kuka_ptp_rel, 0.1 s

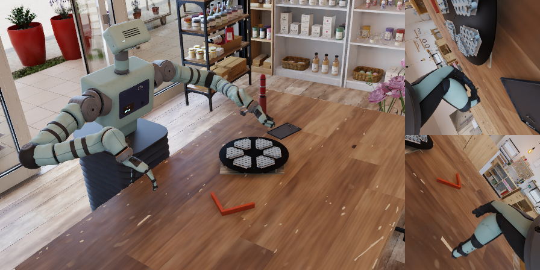R joints 19 81 -3 130 86 -81 62, 454 -319 149, 1 0 -100, 98 17 1, 81, tips 13 -11 103, 18 87 105, 3 89 105. L joints 23 66 -18 105 37 -49 -17, 592 427 88, 61 62 -49, -64 75 16, 0, tips 15 -34 90, 16 -45 91, 6 -37 57. Torso joints 184. Base. Camera 1399 -1148 1007, -55 69 -48, 80 59 -7

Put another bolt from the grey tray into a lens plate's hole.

R: PTP_REL {A1 -0.04, A2 0.03, A3 0.04, A4 0.06, A5 -0.02, A6 0.00, A7 0.06}
L: PTP_REL {A1 -0.05, A2 0.01, A3 0.05, A4 0.04, A5 -0.02, A6 0.01, A7 0.04}
SET_base({forward -0.4, left 0.6, turn_left -0.19})
